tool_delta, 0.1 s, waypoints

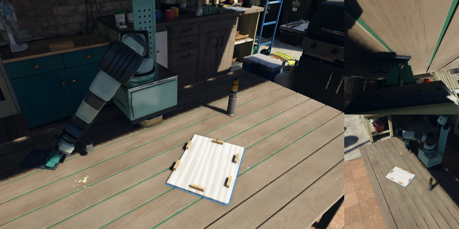R -468 676 686, -63 73 -27, 39 0 -92, 13. Camera 697, 0 55 84, 100 -1 0

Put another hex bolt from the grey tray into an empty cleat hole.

R500500500501501501487
